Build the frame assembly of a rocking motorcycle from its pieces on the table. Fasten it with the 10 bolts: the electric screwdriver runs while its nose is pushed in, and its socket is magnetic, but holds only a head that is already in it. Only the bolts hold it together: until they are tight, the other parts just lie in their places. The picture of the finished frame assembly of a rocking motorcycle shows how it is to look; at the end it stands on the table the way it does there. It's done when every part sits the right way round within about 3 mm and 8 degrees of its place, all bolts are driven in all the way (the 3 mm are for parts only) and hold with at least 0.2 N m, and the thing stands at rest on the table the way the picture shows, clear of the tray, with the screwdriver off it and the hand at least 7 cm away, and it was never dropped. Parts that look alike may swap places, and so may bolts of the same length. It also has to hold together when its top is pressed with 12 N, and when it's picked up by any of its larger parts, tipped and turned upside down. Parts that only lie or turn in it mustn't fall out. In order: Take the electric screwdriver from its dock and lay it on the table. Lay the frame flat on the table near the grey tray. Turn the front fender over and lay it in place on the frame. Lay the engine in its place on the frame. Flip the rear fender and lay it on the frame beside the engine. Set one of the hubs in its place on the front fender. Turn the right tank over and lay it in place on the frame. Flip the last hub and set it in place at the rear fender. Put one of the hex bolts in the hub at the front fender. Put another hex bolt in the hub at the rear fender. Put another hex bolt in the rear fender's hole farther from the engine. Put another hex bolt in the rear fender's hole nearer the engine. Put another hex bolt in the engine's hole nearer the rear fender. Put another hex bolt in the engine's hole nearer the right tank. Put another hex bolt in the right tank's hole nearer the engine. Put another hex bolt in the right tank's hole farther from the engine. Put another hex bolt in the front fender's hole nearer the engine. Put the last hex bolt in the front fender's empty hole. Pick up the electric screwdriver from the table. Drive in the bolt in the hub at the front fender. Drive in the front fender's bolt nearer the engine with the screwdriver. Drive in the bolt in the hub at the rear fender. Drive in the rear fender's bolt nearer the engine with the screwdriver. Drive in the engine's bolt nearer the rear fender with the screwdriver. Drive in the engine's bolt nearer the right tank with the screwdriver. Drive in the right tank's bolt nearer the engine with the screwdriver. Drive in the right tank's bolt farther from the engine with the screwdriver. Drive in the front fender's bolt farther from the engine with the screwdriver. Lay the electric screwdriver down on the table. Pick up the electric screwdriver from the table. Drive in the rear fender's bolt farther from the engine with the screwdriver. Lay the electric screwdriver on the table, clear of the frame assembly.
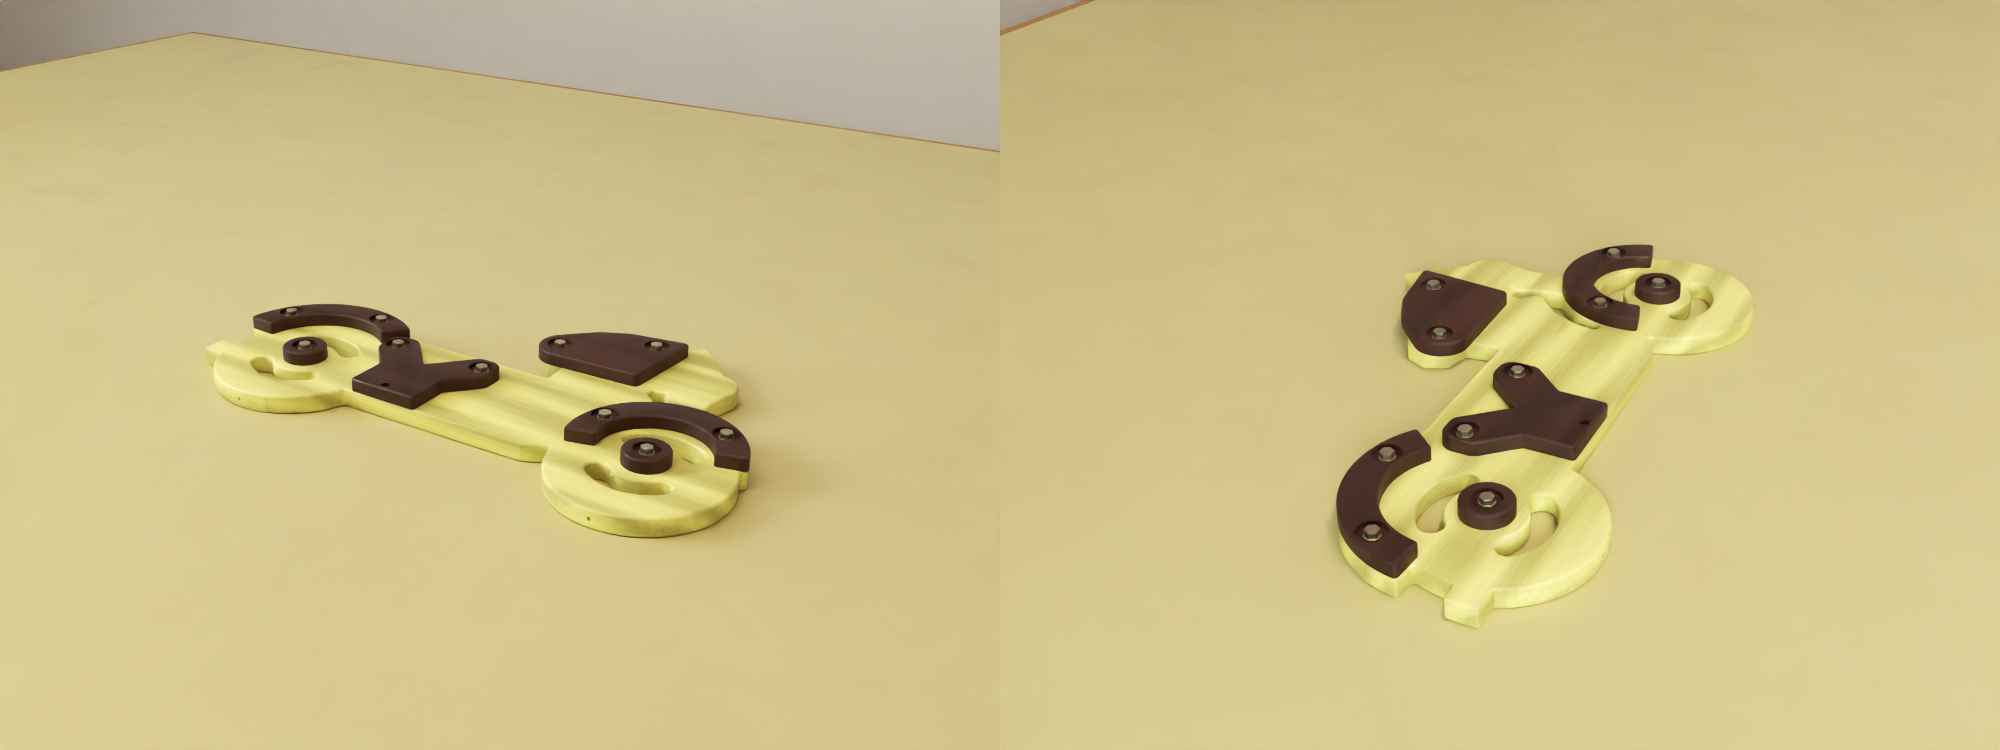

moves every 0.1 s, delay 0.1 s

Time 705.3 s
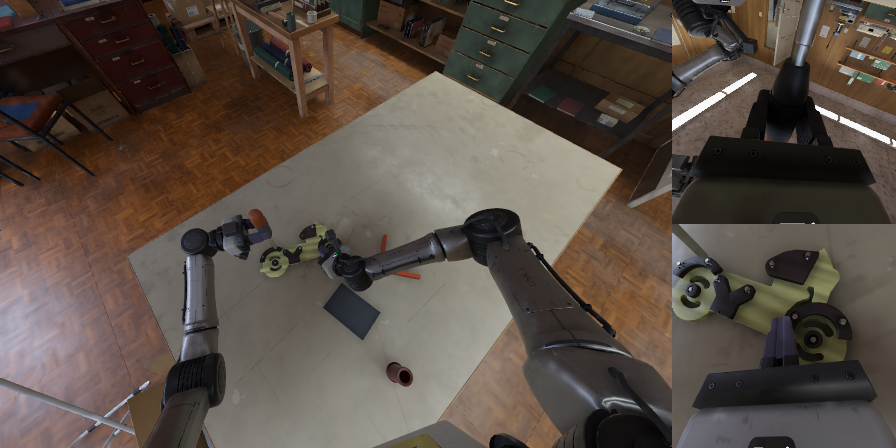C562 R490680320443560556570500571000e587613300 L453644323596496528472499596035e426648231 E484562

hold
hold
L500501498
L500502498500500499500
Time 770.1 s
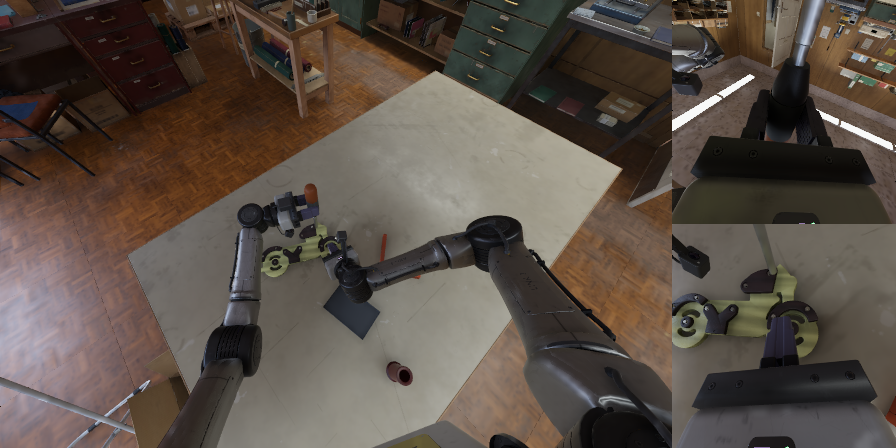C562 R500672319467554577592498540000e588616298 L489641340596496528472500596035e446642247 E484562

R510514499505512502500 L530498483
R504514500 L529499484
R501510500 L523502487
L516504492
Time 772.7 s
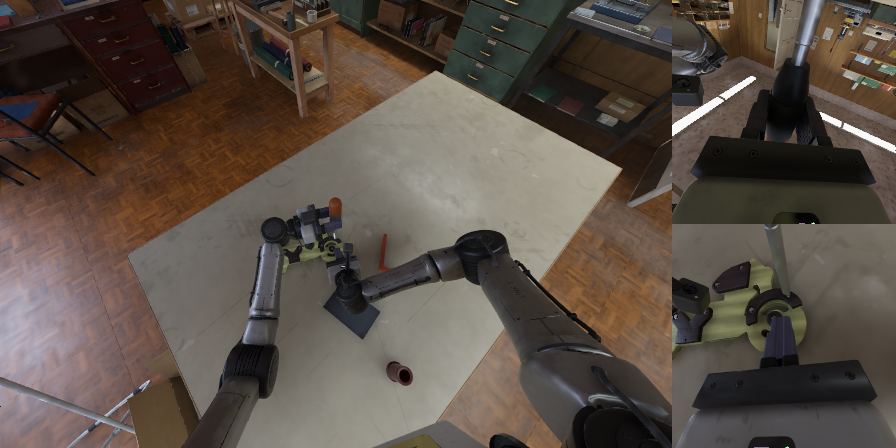C562 R504679319477548585596499526000e586624293 L504643331596496528472500596035e455649237 E484562

R503511496
hold
hold
hold
hold
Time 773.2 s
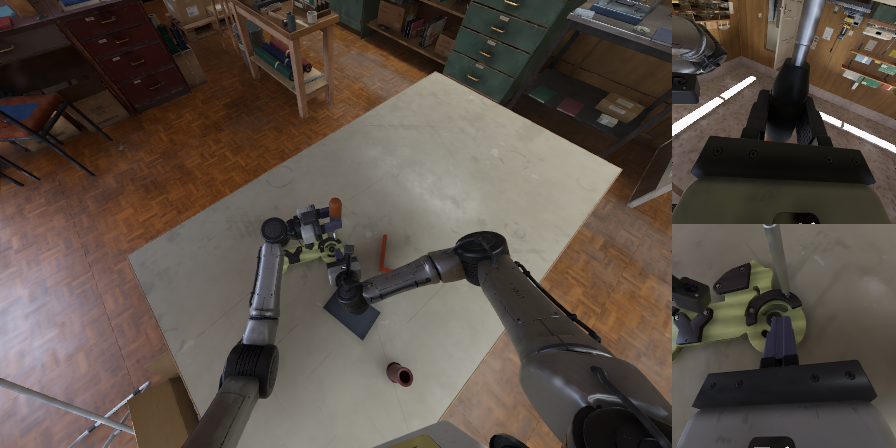C562 R504679319477547585596500526000e586625293 L504644331596496528472500596035e455649237 E484562

hold
hold
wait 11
L501502499
L501504499
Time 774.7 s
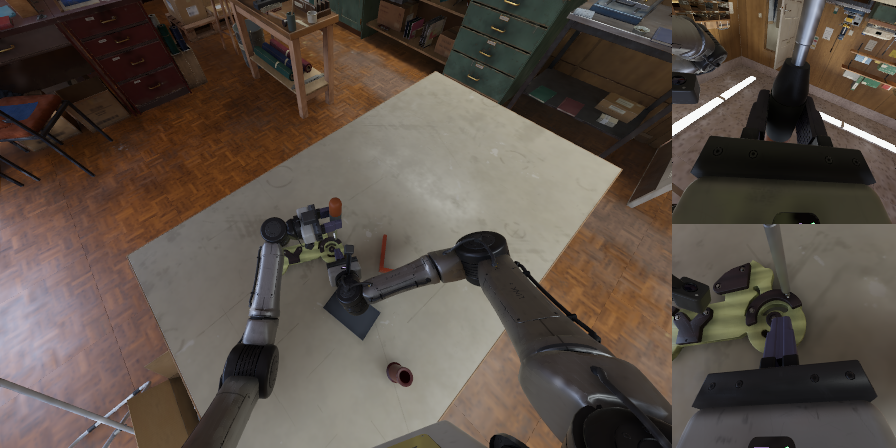C562 R504679319477547585596500526000e586625293 L504643331596496528472499596035e455649237 E484562

L501504499
L500504498
L500503498
L500503498
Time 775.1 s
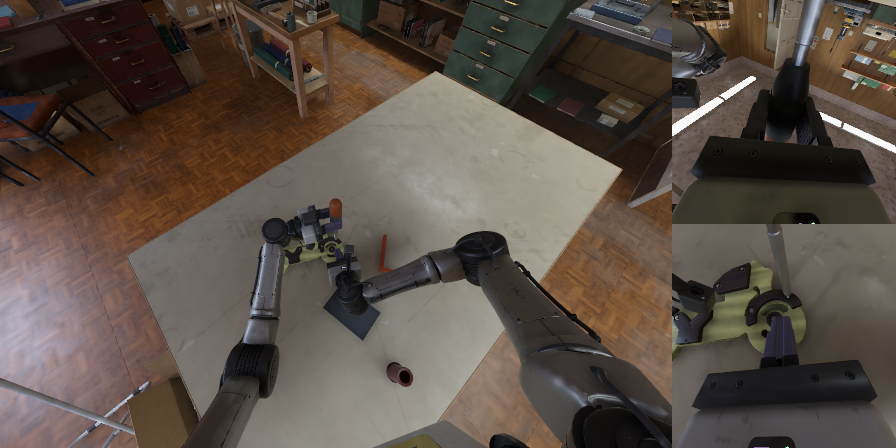C562 R504679319477547585596500526000e586625293 L504645332596495528472500596035e455649237 E484562

hold
L500504498
L499505498
L499505497
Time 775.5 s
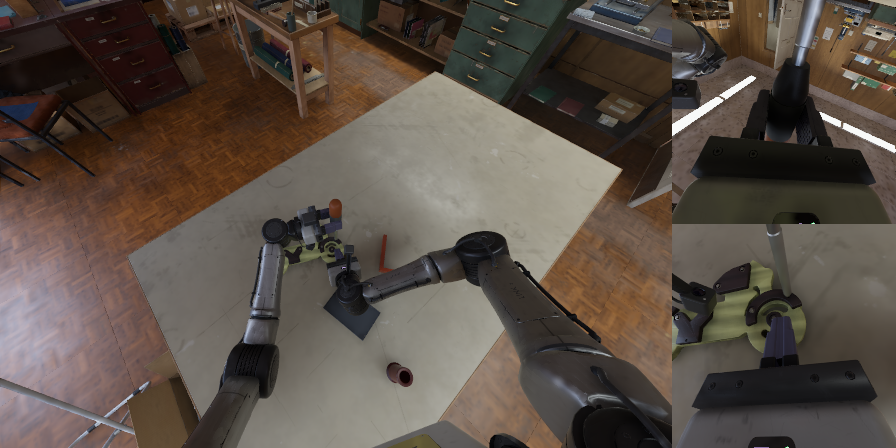C562 R504679319477547585596500526000e586625293 L504645332596495528472500596035e455649237 E484562

L500505497
hold
L501504498
hold
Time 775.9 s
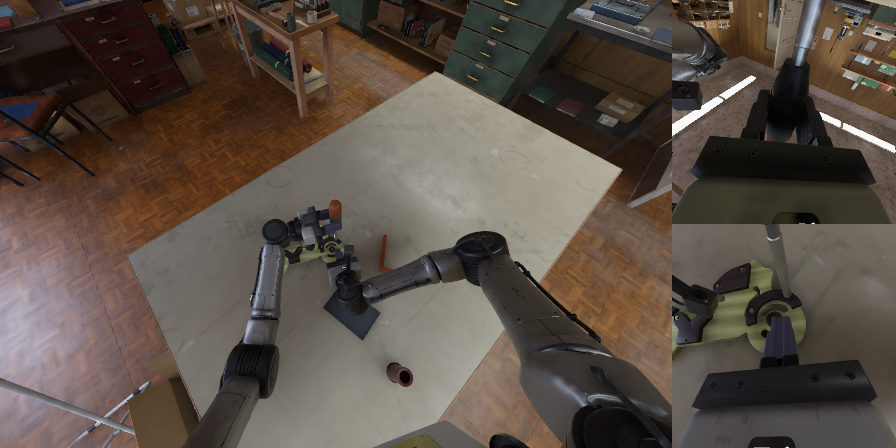C562 R504679319477547585596500526000e586625293 L504646331596495528472500596035e455649237 E484562

L501503499
hold
L500502499
hold
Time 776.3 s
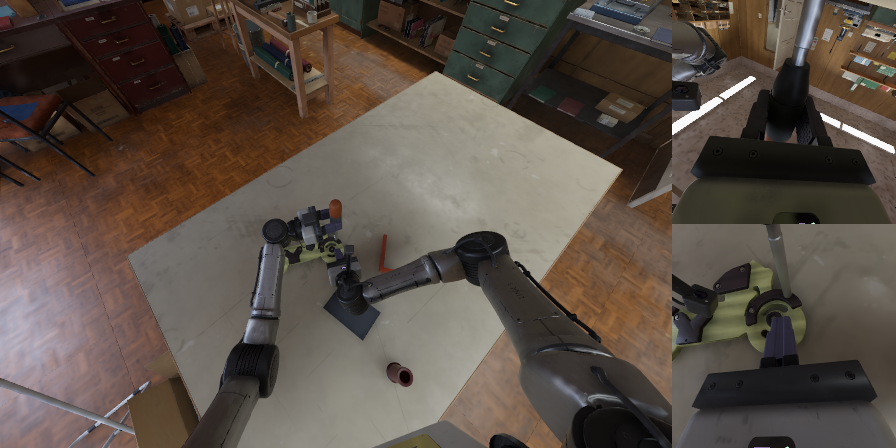C562 R504679319477547585597500526000e586625293 L504646332596496528472500596035e455649237 E484562

L500503498
L500504498
L500505498
hold
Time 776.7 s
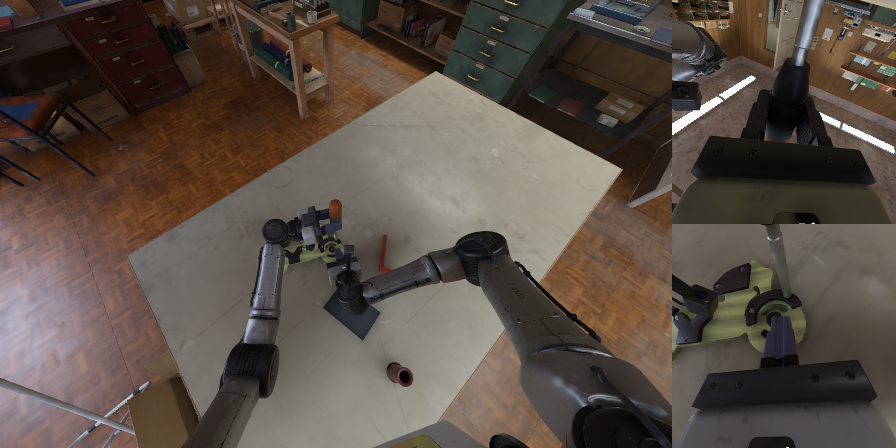C562 R504679319477547585597500526000e586625293 L504646332596495528472500596035e455649237 E484562

hold
hold
hold
hold
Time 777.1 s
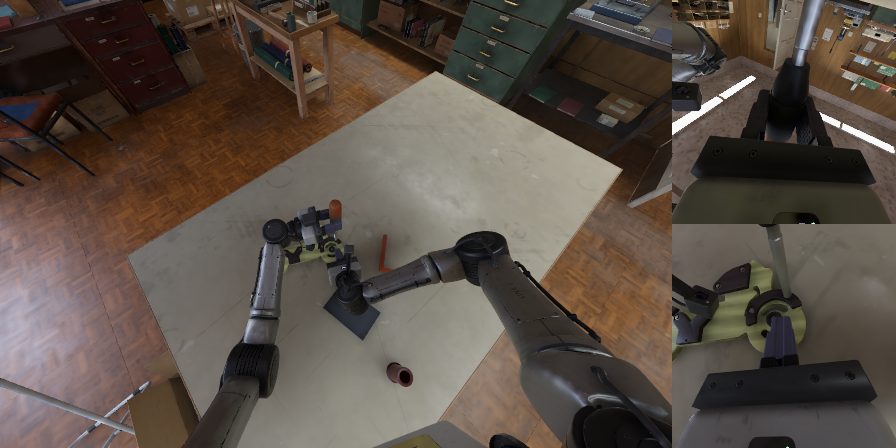C562 R504679319477547585597500526000e586625293 L504646332596495528472500596035e455649237 E484562

hold
hold
L500504498
hold
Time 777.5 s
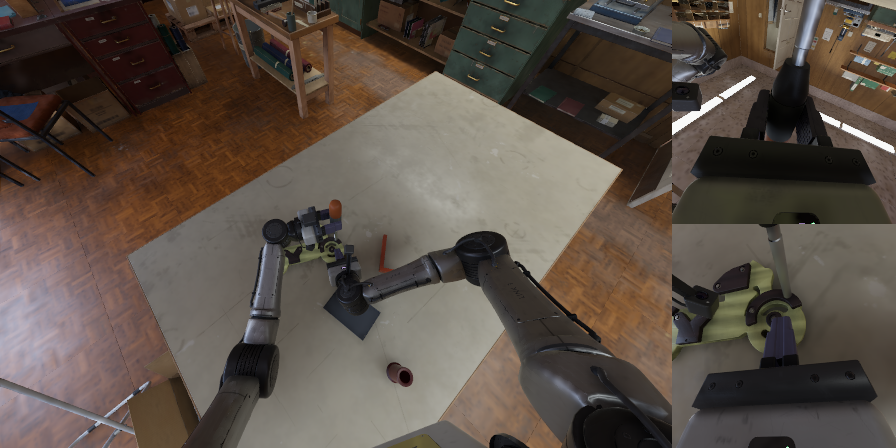C562 R504679319477547585596500526000e586625293 L504646332596495528472500596035e455649237 E484562

hold
hold
L500504498
hold
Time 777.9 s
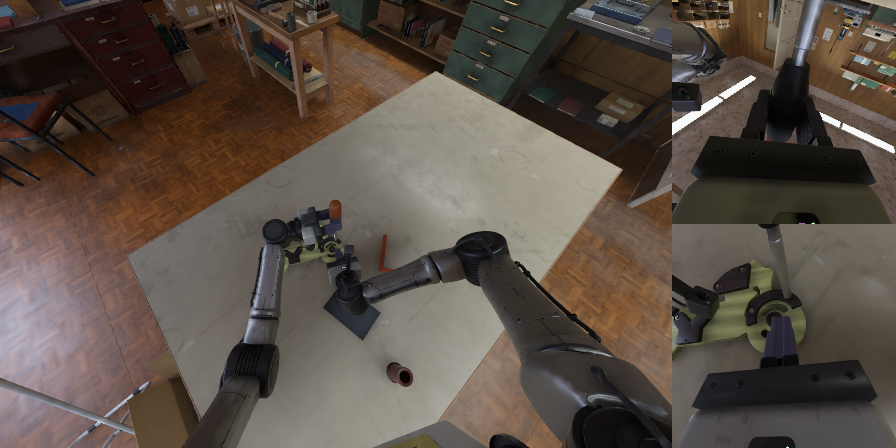C562 R504679319477547585596500526000e586625293 L504647332596495528472500596035e455649237 E484562

hold
L500504498
hold
hold
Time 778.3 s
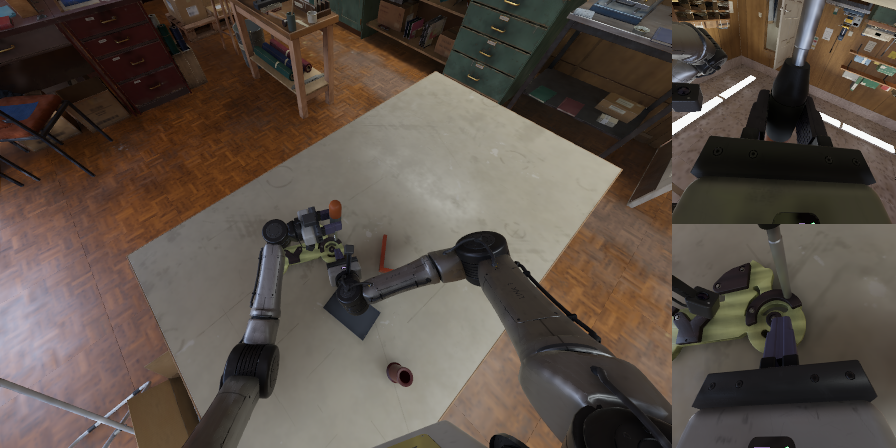C562 R504679319477547585596500526000e586625293 L504647332596495528472500596035e455649237 E484562

L501504498
hold
hold
L500504498
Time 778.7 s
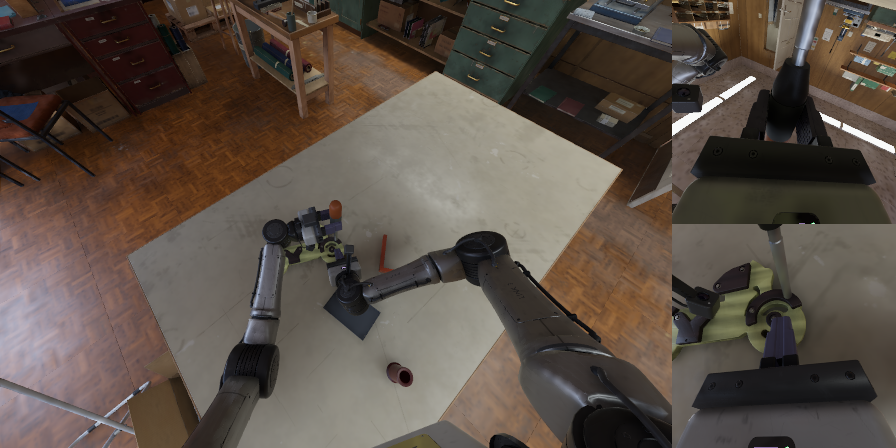C562 R504679319477547585597500526000e586625293 L504647331596496528472500596035e455649237 E484562

hold
hold
hold
hold
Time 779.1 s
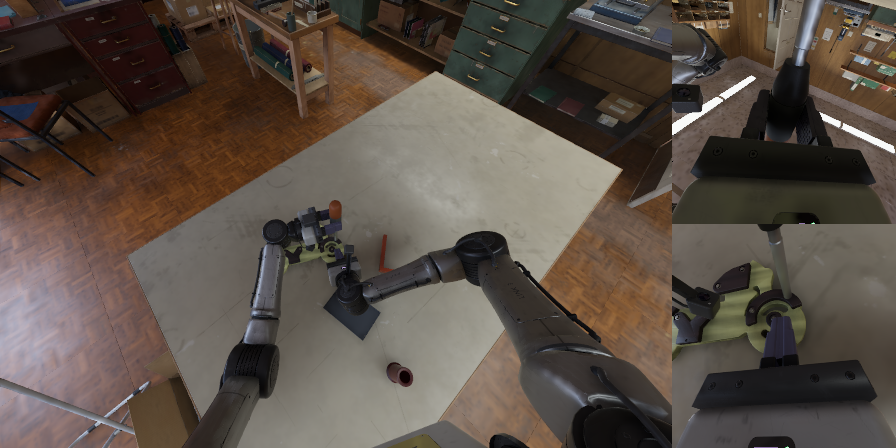C562 R504679319477547585596500526000e586625293 L504647331596495528472500596035e455649237 E484562

hold
hold
L500504498
hold
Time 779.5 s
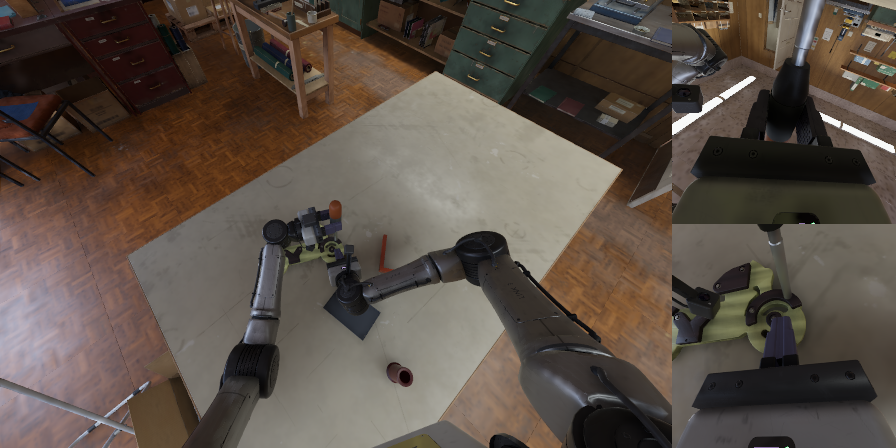C562 R504679319477547585596500526000e586625293 L504647331596495528472500596035e455649237 E484562

hold
hold
hold
L500504499
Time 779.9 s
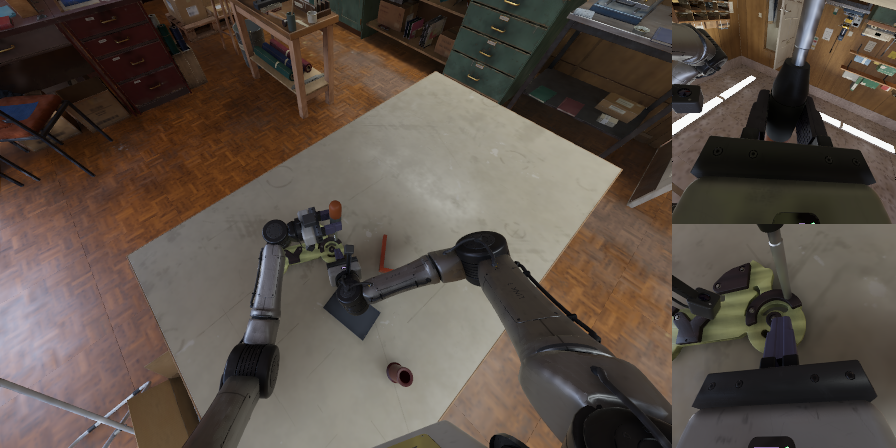C562 R504679319477547585596500526000e586625293 L504647331596495528472500596035e455649237 E484562

hold
hold
hold
L500503498
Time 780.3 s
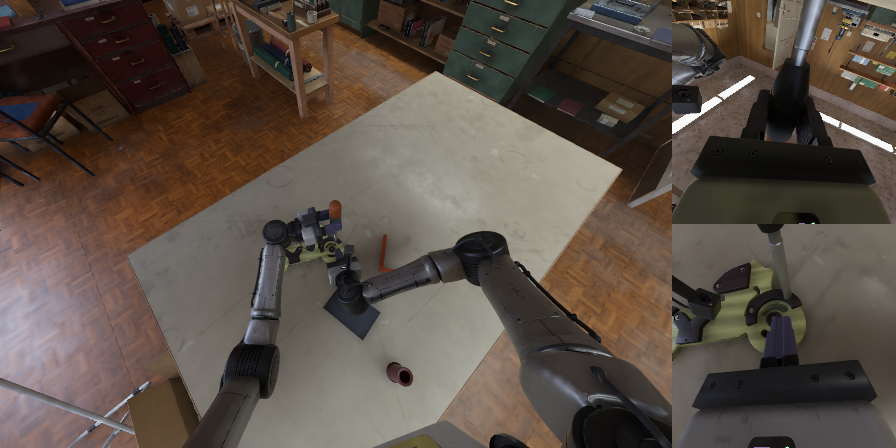C562 R504679319477547585596500526000e586625293 L504647332596495528472500596035e455649237 E484562

hold
L500504498
hold
hold
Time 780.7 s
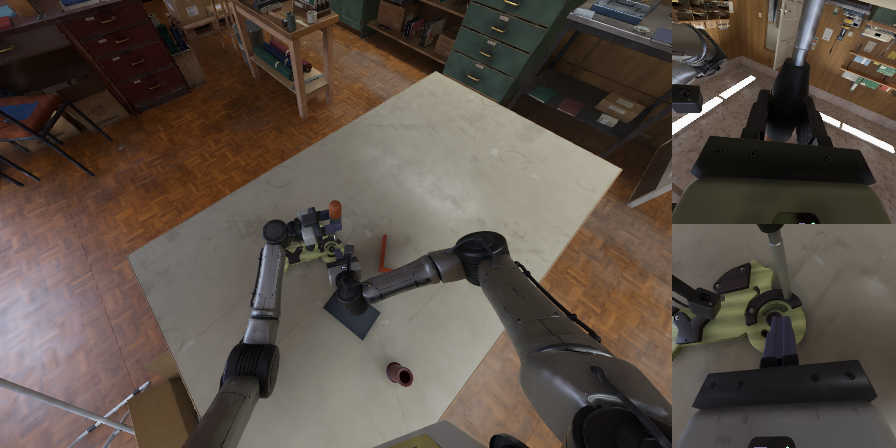C562 R504679318477547585596500526000e586625293 L504647332596495528472500596035e455649237 E484562

L500504498
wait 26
L500502499
L501499499
L501495499
L500490498
